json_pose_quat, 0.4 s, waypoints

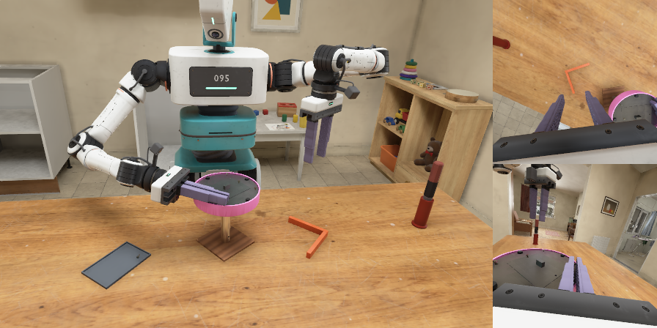R 526 -35 197, 41 90 -11, 91 -41 6, 6. L 440 230 269, 0 0 -100, 59 -81 0, 52. Base. Camera 1258 -123 655, -88 17 -44, 17 98 4
{"right": {"position": [0.526, -0.035, 0.197], "rotation": [0.343, -0.613, -0.422, -0.573], "gripper": 0.006}, "left": {"position": [0.440, 0.230, 0.269], "rotation": [0.000, 0.951, 0.309, 0.001], "gripper": 0.052}, "base": [0.000, 0.000, 0.000]}

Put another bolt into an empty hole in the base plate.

{"right": {"position": [0.527, -0.034, 0.197], "rotation": [0.344, -0.618, -0.420, -0.569], "gripper": 0.021}, "left": {"position": [0.440, 0.230, 0.268], "rotation": [0.000, 0.951, 0.308, -0.001]}}
